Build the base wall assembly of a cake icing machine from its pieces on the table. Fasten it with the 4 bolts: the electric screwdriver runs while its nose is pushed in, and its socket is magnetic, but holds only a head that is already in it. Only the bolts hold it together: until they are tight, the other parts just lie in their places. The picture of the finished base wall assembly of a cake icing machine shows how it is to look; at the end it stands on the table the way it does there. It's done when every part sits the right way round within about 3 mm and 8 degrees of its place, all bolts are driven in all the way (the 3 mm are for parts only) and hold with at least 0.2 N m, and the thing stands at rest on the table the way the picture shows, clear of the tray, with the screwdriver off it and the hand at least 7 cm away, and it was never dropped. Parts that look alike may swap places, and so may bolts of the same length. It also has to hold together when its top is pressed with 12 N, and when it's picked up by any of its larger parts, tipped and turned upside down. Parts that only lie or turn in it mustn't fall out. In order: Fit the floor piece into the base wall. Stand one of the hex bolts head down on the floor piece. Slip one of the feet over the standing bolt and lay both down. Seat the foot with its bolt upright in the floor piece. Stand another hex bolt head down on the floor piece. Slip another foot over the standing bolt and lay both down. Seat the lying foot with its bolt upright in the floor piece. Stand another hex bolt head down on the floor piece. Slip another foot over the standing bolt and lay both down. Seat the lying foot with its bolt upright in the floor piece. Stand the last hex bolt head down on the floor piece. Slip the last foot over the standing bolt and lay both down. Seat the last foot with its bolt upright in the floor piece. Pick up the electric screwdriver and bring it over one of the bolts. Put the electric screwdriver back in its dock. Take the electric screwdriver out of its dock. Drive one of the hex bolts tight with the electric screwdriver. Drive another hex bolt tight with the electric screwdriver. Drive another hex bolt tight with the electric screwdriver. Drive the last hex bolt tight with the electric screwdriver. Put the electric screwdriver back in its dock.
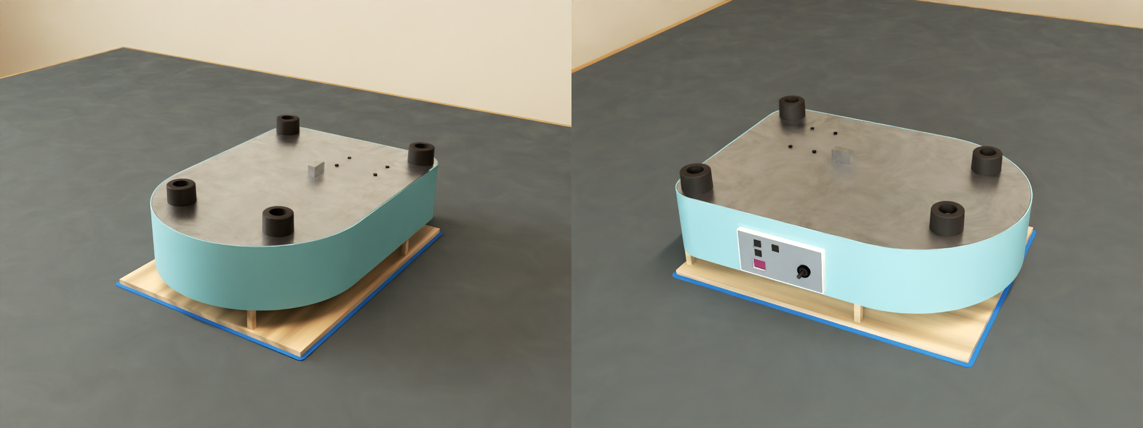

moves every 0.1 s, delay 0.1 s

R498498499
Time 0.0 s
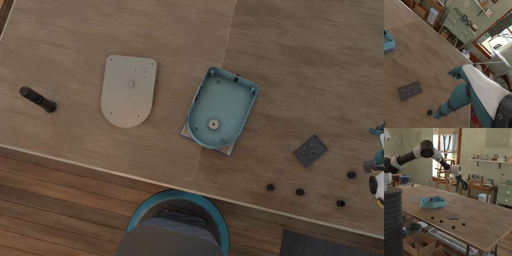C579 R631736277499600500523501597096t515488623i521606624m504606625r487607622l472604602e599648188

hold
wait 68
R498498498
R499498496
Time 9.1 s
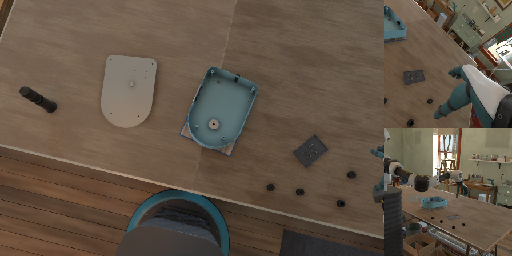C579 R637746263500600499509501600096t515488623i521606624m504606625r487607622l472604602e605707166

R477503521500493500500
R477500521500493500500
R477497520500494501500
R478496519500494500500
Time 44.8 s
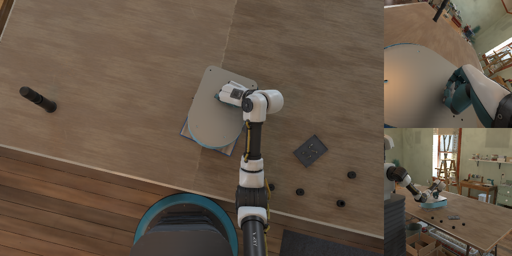C579 R531789328492599511410488542000t517535607i519553609m506545563r490543556l478542551e546760239

R499497498497500501500
R499498498495500502500
R499499498495500502500
R499499498495500502500
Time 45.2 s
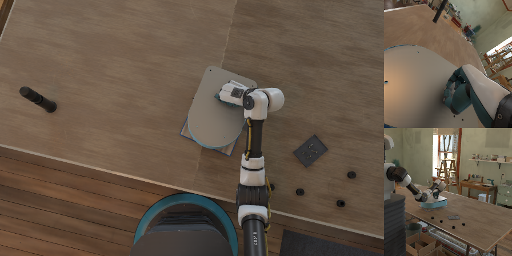C579 R531789328490599506410488542000t517535607i519553609m506545563r490543556l478542551e546759240

R499499498495500502500
R498499498496500502500
R498499497
R498498497t504517489
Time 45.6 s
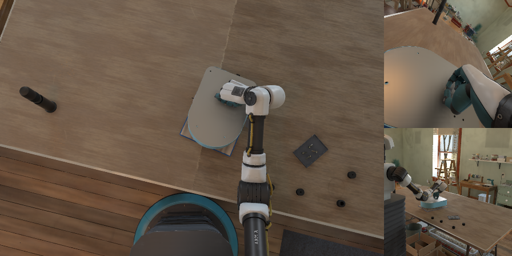C579 R531790328487599501410488543000t517535607i519553609m506545563r490543556l478542551e547757242

R499498497499500500500
R499499498
R498499497
R498500497i504484487
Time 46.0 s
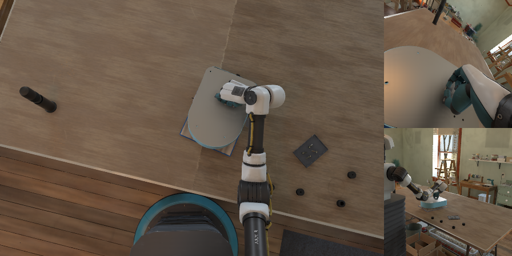C579 R531791328487599500411488543000t517535607i519553609m506545563r490543556l478542551e547756243

R498501498
R499495499500500500500
hold
hold
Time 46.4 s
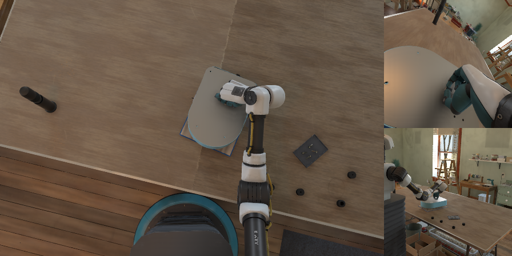C579 R531791328487599500411488543000t517535607i519553609m506545563r490543556l478542551e547756243

hold
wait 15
R499496498
R499497498500501500500
R499497497
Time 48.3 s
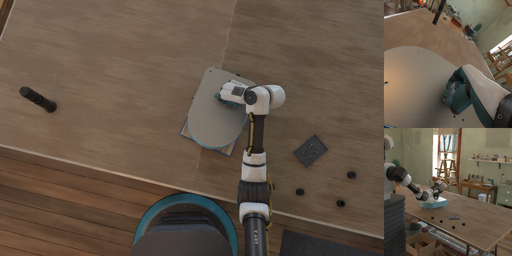C579 R531791328487599500411488543000t517535607i519553609m506545563r490543556l478542551e547756243

R500497496500502500500
R500497496500502499500
R500497496500502499500
R501497496500502500500
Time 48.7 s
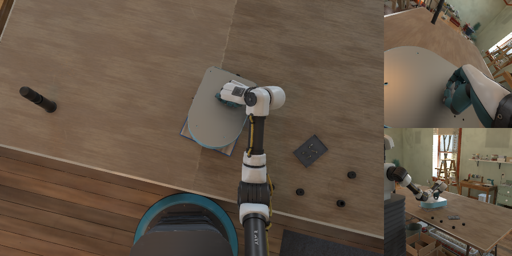C579 R531791328487599500411488545000t517535607i519553609m506545563r490543556l478542551e547757242

R501497496500502500500
R501497496500503500500
hold
R501497497500502500500
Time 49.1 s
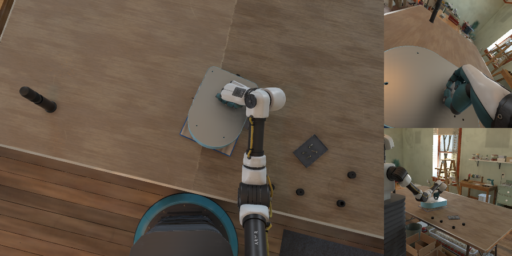C579 R532791328487599501413488548000t517535607i519553609m506545563r490543556l478542551e547759241

R501497496500502499500
R502496496500503499500
R499495499500500500500
R499496499
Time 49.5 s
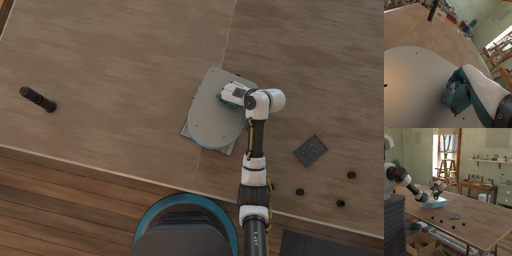C579 R532791328487599502414488550000t517535607i519553609m506545563r490543556l478542551e547759240

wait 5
Ri504483486
hold
hold
hold
Rt503516490
hold
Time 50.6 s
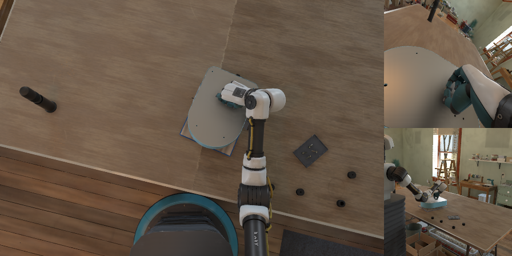C579 R532791328487599501414488550000t518535607i519553610m506545563r490543556l478542551e547759240

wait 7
R499497498
R499498498
hold
R499500498t502511494i502488491
Rt501503499i501497498
Rt500498500i500501500
Rt500496500i499504500
Rt500493500i499509500m500500501r500500501l500500501
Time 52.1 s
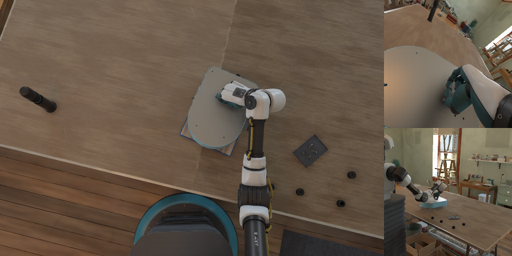C579 R532791328487599502414488550000t518535607i520554610m506545563r490543556l478542551e547759240

Rt499486500i498518498m500499505r500497503l501498503
Rt499491500i498513499m500498507r500498506l501497504
Rt499496501m500499507r500499504l500499503
Rt500501500i499500500m500500506r500500503l500499502
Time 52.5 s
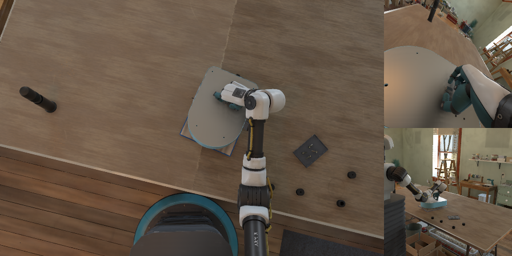C579 R532791328487599501414488550018t517523606i518569608m506543567r490541559l479540554e547759240

Rm500501504r500500502l500500502
Rt500501499i500499499r500500502
Rm500500502r500500502l500500502
Rt500501500r500500502l500500502
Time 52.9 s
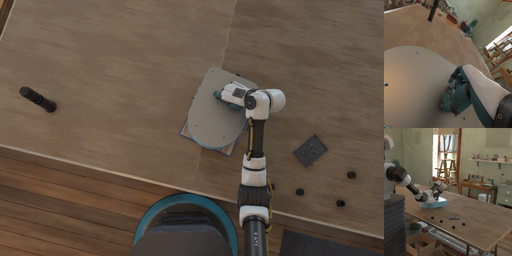C579 R532791328487599501414488550017t517524606i517569608m506544573r490541563l478540557e547759240

Rr500500502
Rr500500502l500500502
hold
hold
hold
Rl501500500
hold
hold
Rt500499500
hold
hold
Rt500499501
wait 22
Rt499500500
hold
hold
hold
hold
Rt501500500
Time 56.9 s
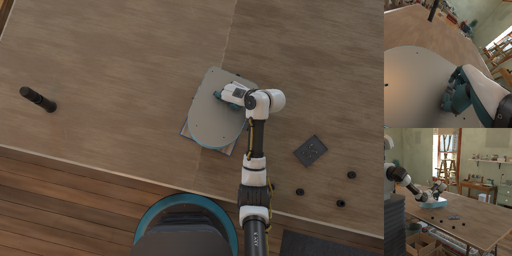C579 R532791328487599501414488550016t517525606i517569607m506543574r490541566l479539559e547759240

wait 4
R499498499
R499490499t500499500
R500480499t500499501
R512478495500502500500
R527484488499505500500
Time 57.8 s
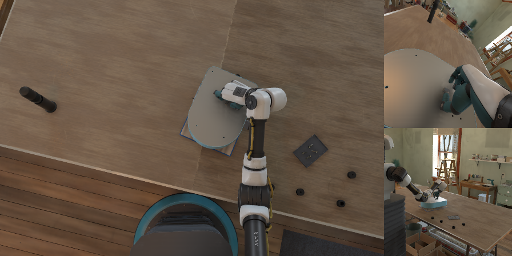C579 R532787328487599501414488550017t517524607i517569607m506543574r490541566l479539559e547759241

R542494482497507500500t500500499
R549501479497508501500t500500499
R551504479497509501500
R551503479497510500500
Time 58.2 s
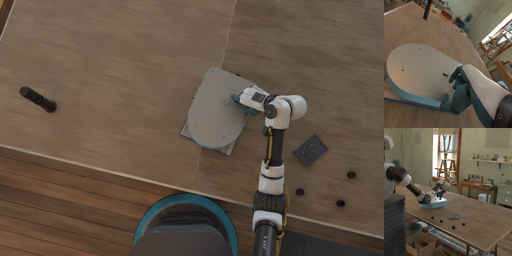C579 R549786321486599500420489558017t517524606i517569607m506543574r490541566l479539559e560760235

R552502479497509500500
R553502478497509500500
R554502478497509500500
R553501478497509500500
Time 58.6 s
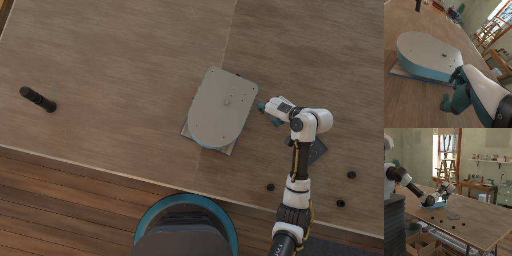C579 R570787312486599497428492569017t517524606i517569607m506543574r490541566l479539559e577759225

R552501478497509500500
R552502477497510500500
R552503478497510500500
R552504479497509500500
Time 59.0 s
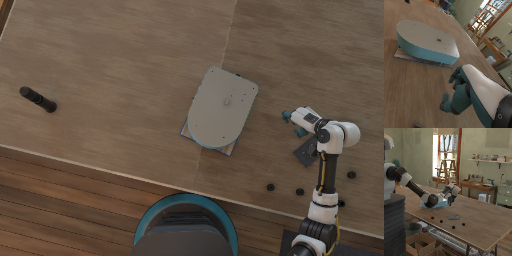C579 R592789304485599495438495578017t517524606i517569607m506543574r490541566l479539559e593753214

R552503480497509500500
R551503480497509500500
R549502481498509500500
R547503481498509500500
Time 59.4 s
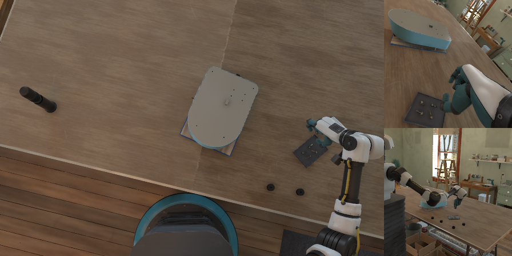C579 R610791297484598493447498585017t517524606i517569607m506543574r490541566l479539559e603744207

R534506486498506500500
R517511492
R504509497499501499500
R499504498500501499500
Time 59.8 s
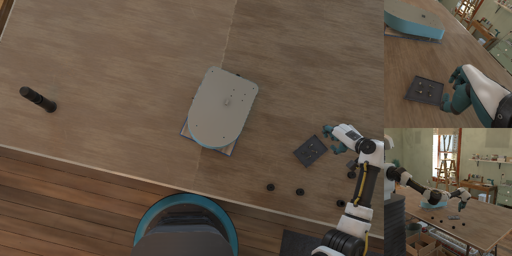C579 R624795291483598492454499589017t517524606i517569607m506543574r490541566l479539559e606740206

hold
hold
hold
hold
hold
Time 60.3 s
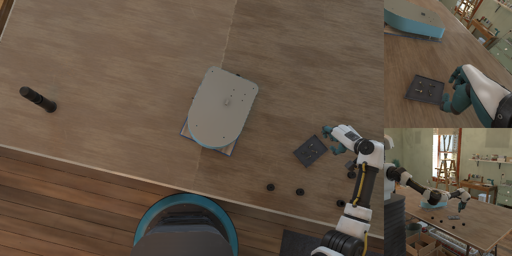C579 R625795291483598492455500589017t517524606i517569607m506543574r490541566l479539559e606741205

hold
R499497499
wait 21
R499498499
hold
hold
hold
hold
hold
hold
hold
hold
hold
hold
Rt500501500i500499500
R500498500500502500500t500502500i500498500m500500499
R501497501500506500500t500504499i501496499m500500497r500500498l500500498
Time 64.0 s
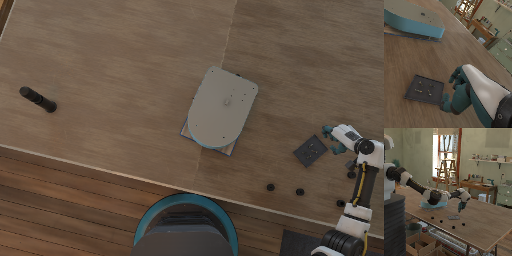C579 R625795291483598492455500589017t517524606i517569607m506543574r490541566l479539559e606741206

R502497502500511500500t500508498i501493497r500500497
R503497503500516500500t501510497i502491496m500500497r500500497l500500497
R503497504500519500500t501511497i502490497m500500497r500500497
R503497504500520500500i501493498m500500497r500500497l501500498
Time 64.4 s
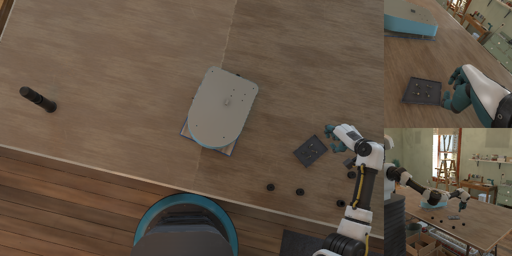C579 R626795293482598494468500595006t517532604i518562605m506543571r490541563l479539557e607740203

R503497504500520499500t500505499i500495500m500500497r500500497l501501498
R503498505500520499500t499493504i498505505m500500505r500500505l500500504
R503498505500519500500t499493504
R502498504501519500500t500495503i499505503
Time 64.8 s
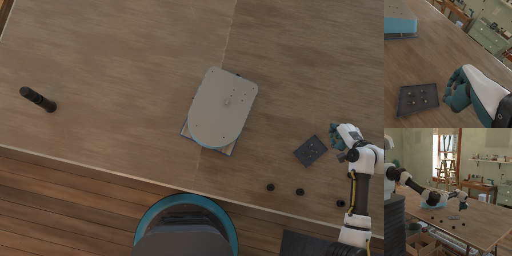C579 R628795295482598498495501600000t518538603i519556605m506543569r490540561l479540556e608740197

R501499503501515500500t500499501r500500501
R501501501500510500500
R500501500500505500500
hold
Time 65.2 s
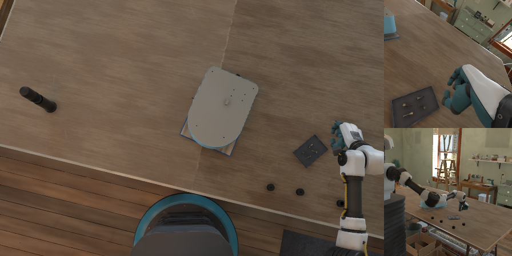C579 R629795297482598503516500599004t517533606i518561608m506543574r490540566l479539560e608742195

R499499499
hold
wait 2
B495506500
B486517500
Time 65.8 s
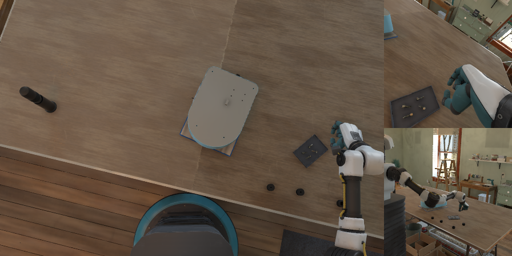C579 R629796297482598503518500598004t517533607i518561608m506543574r490540566l479539560e607742195

B478527501
B473533501
B474532500
B480525500
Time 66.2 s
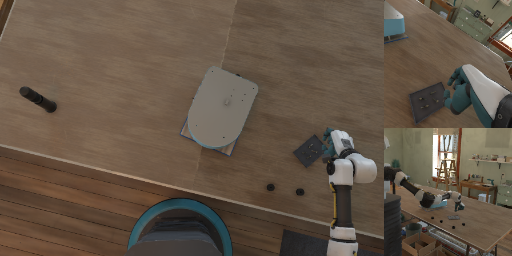C579 R618795288482598503517500599004t517533607i518561608m506543574r490540566l479539560e598741186

B490513500
hold
hold
hold
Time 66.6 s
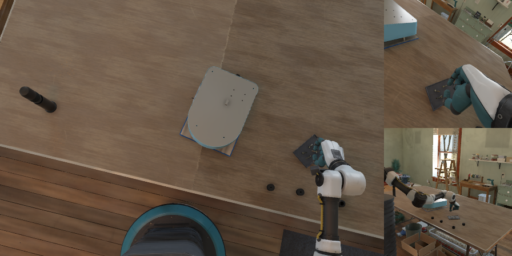C579 R611795281482598503517500598004t517533607i518561608m506543574r490540566l479539560e590743182

R496495498500500499500
R495494497
hold
hold
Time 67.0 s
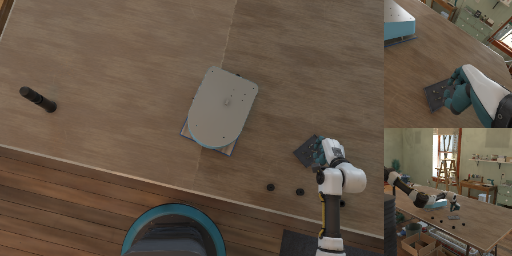C579 R612795283482598503518500598004t517533607i518561608m506543574r490540566l479539560e591742181

hold
hold
hold
hold
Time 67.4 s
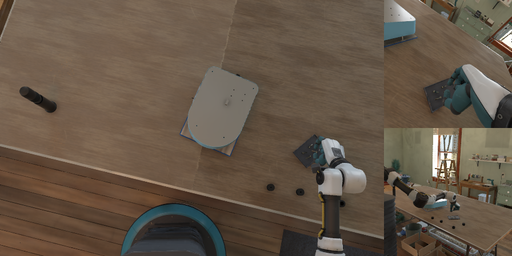C579 R612796283482598503517500598004t517533607i518561608m506543574r490540566l479539560e591742181

hold
R499504499
R500511499
R500520499
R499524500
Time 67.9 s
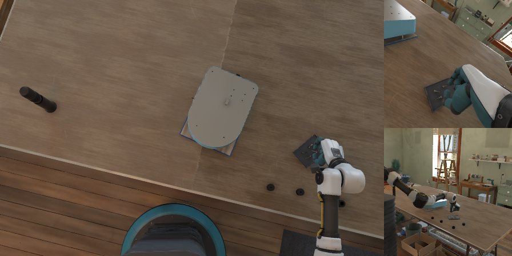C579 R612798283482598503517500598004t517533607i518561608m506543574r490540566l479539560e590744182

R498522500
R498515499
R499507499
R499501499
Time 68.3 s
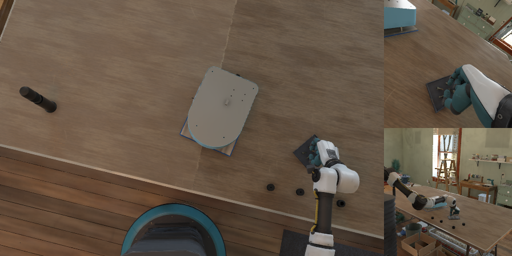C579 R612807283482598503517500598004t517533607i518561608m506543574r490540566l479539560e586749184

hold
hold
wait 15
R498499499
R496501500
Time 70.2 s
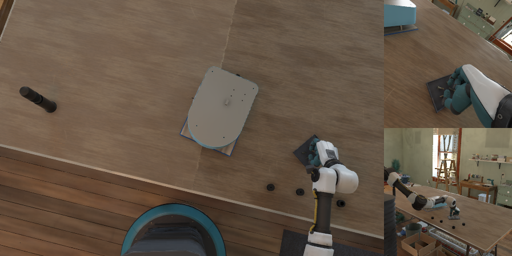C579 R612808283482598503517500598004t517533607i518561608m506543574r490540566l479539560e585750184

R495502500
R495503500
R496502500
R495502500
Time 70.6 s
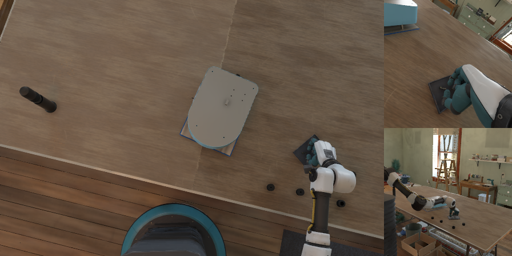C579 R611809283482598503517500598004t517533607i518561608m506543574r490540566l479539560e584751184

R496502500
R496503500
R497503500
R498503500
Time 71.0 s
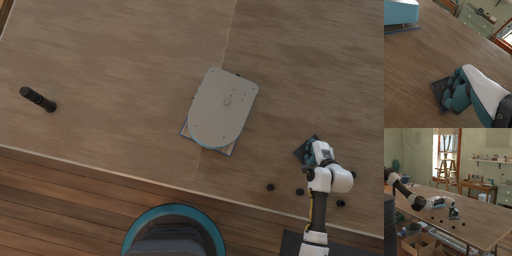C579 R610811284482598503517500598004t517533607i518561608m506543574r490540566l479539560e583752185

R499502499
R500502499
R499501499
R499501499
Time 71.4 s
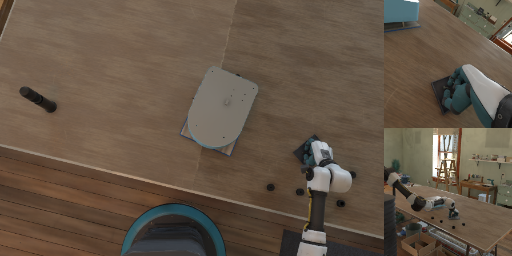C579 R610813284482598503517500598004t517533606i518561608m506543574r490540566l479539560e582753185

R499501499
R499498499
hold
hold
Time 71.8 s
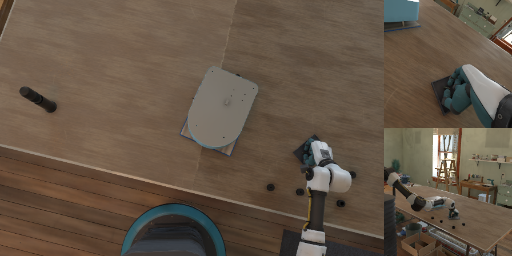C579 R609813284482598503517500598003t518533606i518561608m506543574r490540566l479539560e582753186

Rt500499500
hold
hold
hold
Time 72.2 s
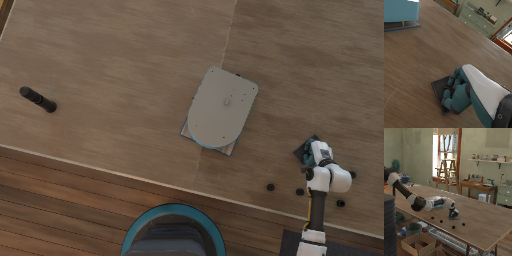C579 R609813284482598503517500598004t518533606i518561608m506543574r490540566l479539560e582753185

R499499499500501500500
R499501498
R499502498t500501500i500499500
Rt500503499i500497499m500500499r500500498l500500498
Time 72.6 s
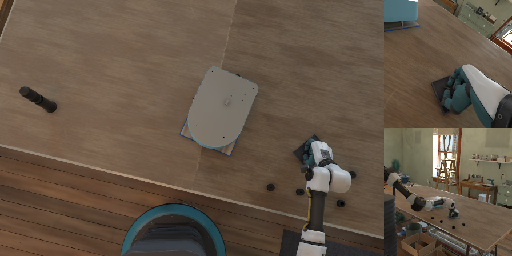C579 R610813284482598503518500598004t518533606i518561608m506543574r490540566l479539560e582753185

Rt500505498i501495498m500500497r500500497l500500497
Ri501495498r500500497
Rt500503499m500500497r500500497l501500497
Rt500502500i500498500m500500497r500500497
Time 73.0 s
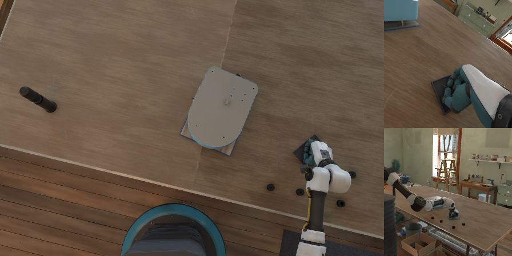C579 R610813283482598503518500598000t518538604i519556606m507543571r490540563l479539557e582753185

Ri500498500m500500497r500500497l501501498
Rt499502500m500500497r500500497l500500498
Rm500500497l500500498
Rt500502500i501498500m500500497r500501497l500500498
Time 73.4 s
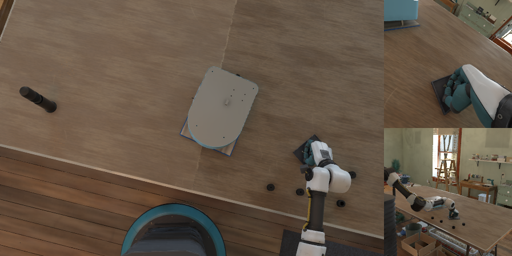C579 R610813283482598503518500598000t518539604i519555606m507543567r490540560l479540554e582753185

Rt500502500i500497500m500500497l500501498
hold
Rt500503499i500497499m500501498r499501499l500501499
Rl500501499
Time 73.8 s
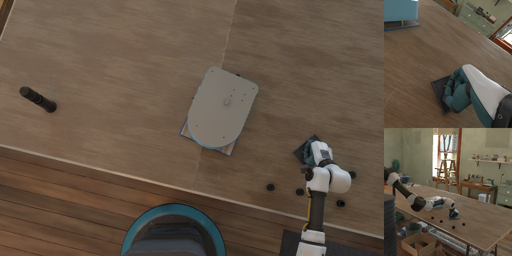C579 R610813283482598503518500598000t518540605i519554606m507543564r490541557l479541552e582753185

Rm500501499
Rm500501499r500501499
R499498499t501508496i501493496m500500501r500501500
R499495499i501492496m500500502l500500501
R499490499t501509496r500500501
R499485499i502491495r500500501l500499501
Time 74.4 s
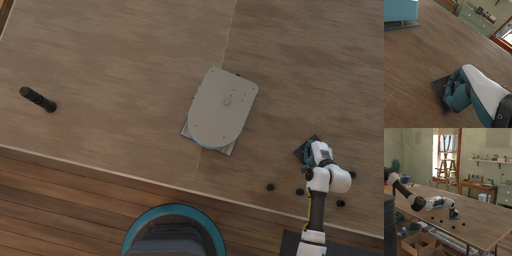C579 R610813283482598503518500598000t518540604i519554606m507544564r490542557l478542551e582753185

R499484499t501510495i502490495
R499485499i502489494
R499489499t502511494i502489493
Rt502512493i502489492
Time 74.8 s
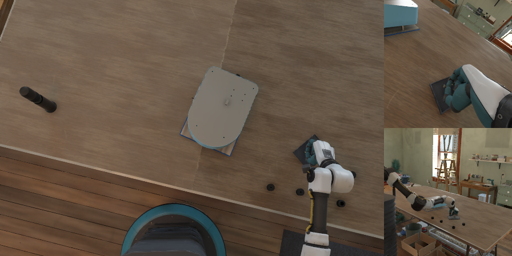C579 R610808283482598503518500598000t518540605i520554607m507545565r490542558l478541552e585751183

Rt502513492i502488492
Ri503488491m500500499r500500499l501501500
Rt502514491i503487491l501501499
hold
Rt502515490i503486490m500500499r500501499l500500499
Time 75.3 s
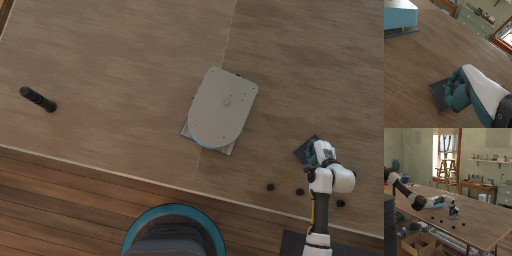C579 R610807283482598503518500598000t518540605i519553607m507545564r490542557l479542552e585750183

hold
hold
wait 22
Rt503515491
hold
